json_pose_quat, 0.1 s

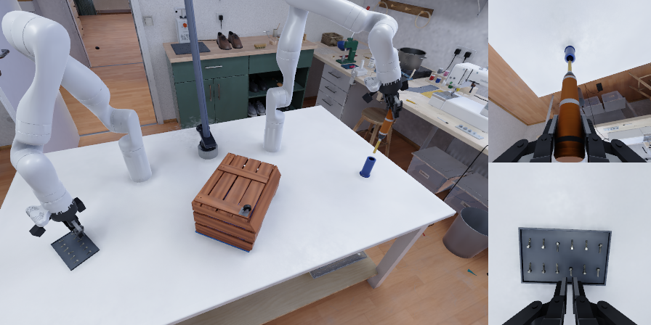R 339 -545 51, -1 0 -100, -84 -54 1, 7. L 399 655 338, 18 43 -88, -93 38 0, 31. Camera 1016 -216 807, -71 29 -64, 36 93 3
{"right": {"position": [0.339, -0.545, 0.051], "rotation": [0.003, 0.879, -0.477, -0.002], "gripper": 0.007}, "left": {"position": [0.399, 0.655, 0.338], "rotation": [0.200, -0.540, 0.806, 0.134], "gripper": 0.031}}

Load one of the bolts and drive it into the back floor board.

{"right": {"position": [0.339, -0.545, 0.048], "gripper": 0.009}, "left": {"position": [0.398, 0.654, 0.339], "gripper": 0.001}}
